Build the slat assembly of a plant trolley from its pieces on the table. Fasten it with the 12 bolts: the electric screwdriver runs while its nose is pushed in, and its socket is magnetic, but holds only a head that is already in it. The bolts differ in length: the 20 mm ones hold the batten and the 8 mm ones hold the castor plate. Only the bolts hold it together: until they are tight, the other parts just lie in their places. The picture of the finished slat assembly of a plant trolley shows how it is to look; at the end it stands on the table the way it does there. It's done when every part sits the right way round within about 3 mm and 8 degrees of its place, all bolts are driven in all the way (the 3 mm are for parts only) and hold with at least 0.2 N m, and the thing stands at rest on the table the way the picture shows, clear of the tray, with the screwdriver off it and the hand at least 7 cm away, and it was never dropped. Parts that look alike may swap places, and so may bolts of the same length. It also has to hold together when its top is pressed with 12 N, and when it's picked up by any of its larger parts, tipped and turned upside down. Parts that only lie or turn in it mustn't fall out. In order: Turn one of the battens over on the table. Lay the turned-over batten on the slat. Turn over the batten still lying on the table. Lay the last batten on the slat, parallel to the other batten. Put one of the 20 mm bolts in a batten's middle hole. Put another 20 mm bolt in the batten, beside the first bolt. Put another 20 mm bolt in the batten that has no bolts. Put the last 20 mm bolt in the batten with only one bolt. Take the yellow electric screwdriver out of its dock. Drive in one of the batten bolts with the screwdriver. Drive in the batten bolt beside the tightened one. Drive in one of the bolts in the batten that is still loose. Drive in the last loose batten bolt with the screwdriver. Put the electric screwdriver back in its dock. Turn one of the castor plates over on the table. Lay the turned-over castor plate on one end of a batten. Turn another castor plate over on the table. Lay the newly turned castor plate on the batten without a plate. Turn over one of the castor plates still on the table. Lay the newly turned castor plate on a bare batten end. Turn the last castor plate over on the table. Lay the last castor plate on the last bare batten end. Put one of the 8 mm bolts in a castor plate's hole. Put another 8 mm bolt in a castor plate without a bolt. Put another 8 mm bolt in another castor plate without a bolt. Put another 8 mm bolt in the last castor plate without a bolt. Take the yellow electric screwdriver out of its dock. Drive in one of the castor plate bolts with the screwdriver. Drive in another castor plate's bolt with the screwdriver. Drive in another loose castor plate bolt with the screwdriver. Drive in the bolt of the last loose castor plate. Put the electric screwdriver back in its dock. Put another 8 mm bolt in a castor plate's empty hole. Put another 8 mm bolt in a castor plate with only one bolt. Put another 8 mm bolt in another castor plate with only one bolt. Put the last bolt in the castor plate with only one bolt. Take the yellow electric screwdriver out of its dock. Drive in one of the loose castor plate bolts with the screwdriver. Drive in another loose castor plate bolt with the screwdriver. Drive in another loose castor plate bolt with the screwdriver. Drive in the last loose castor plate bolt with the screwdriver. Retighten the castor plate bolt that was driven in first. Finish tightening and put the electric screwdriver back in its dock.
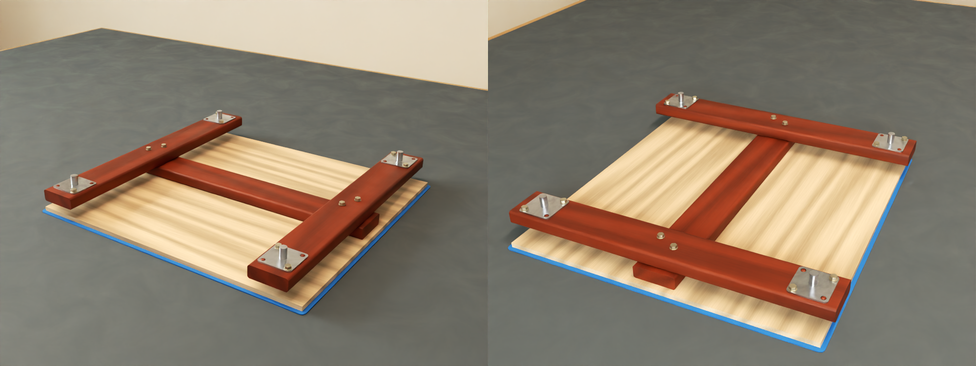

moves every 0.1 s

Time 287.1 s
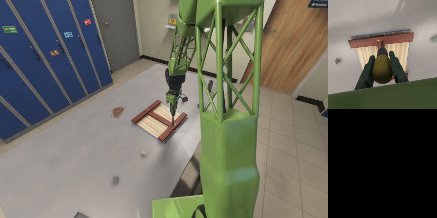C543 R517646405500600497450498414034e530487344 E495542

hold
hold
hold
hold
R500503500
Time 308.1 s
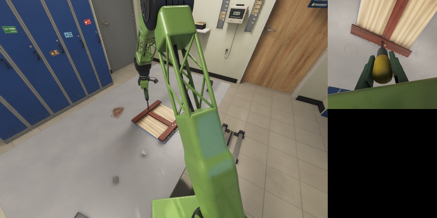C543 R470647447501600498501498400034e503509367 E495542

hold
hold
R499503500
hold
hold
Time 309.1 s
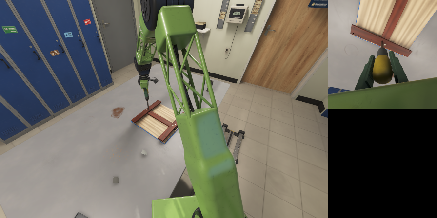C543 R470647447501600497500497400034e503509367 E495542

R500496500
R500494500
R500488500
R496483501
R490482503500500501500
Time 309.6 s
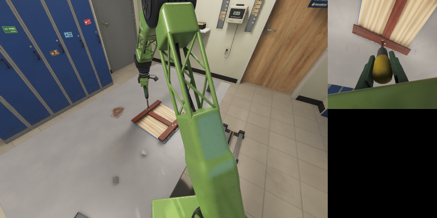C543 R469642447500600498500498400034e504507364 E495542

R487489504
R489500503
R493506501
hold
hold
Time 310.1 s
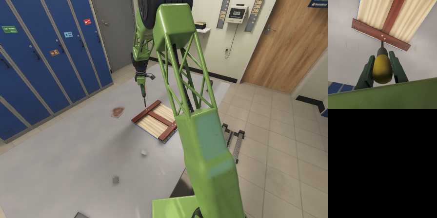C543 R465641448500600498500498400034e502507364 E495542

hold
hold
hold
hold
R500500500
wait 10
R501499497
R503499493
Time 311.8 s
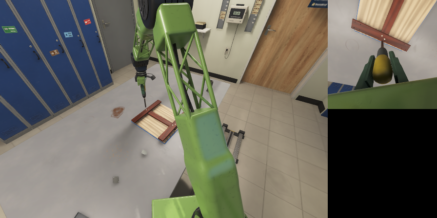C543 R465641447500600498500498400034e502507364 E495542

R503500492
R502502493
R501503495
R501503497
R500503499
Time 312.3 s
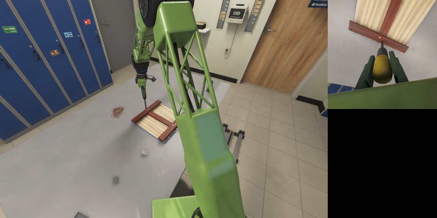C543 R466642444500600498500498400034e502506363 E495542

hold
hold
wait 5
R500500501
hold
R500501500
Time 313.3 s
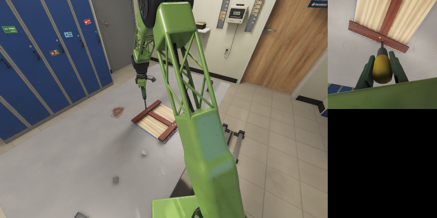C543 R466643445500600498500498400034e502507364 E495542

R500501500
R500501500
R500501500
R500501500
hold
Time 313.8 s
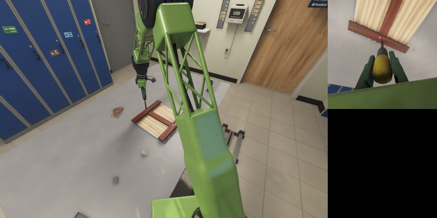C543 R466644445500600498500498400034e502507364 E495542

R500501500
hold
hold
hold
R500500500
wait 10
R499501500
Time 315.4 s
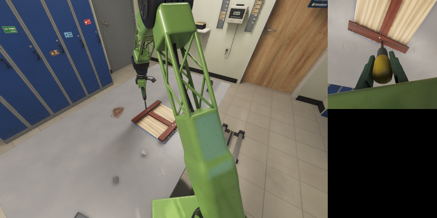C543 R466644444500600498500498400034e502507364 E495542

R499501501
hold
R500502500
R500503500
R500503500
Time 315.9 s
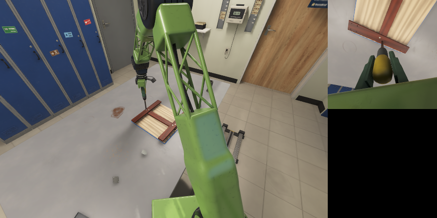C543 R466644445500600498500498400034e502507364 E495542

R500503500
R500503500
hold
R500503500
hold
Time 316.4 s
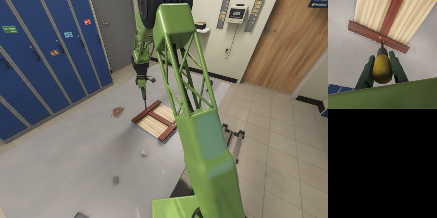C543 R466644445500600498500498400034e502507364 E495542

R500503500500500501500
hold
hold
hold
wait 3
R499503501
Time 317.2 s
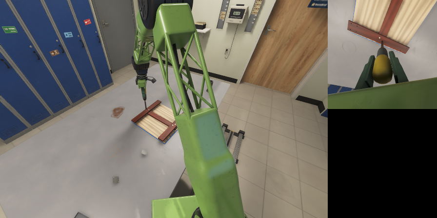C543 R466645445500600498500498400034e502507364 E495542

hold
hold
R500503500
R500504500
hold
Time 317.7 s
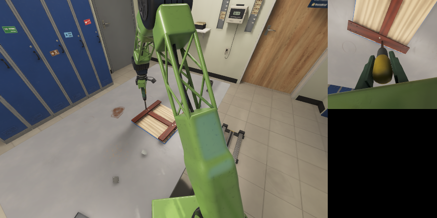C543 R466645445500600498500498400034e502508365 E495542

hold
hold
hold
R499504501
hold
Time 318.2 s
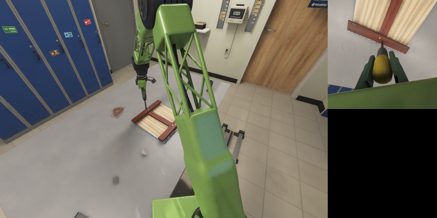C543 R466645445500600497500497400034e502508365 E495542

hold
R500503500
hold
hold
hold
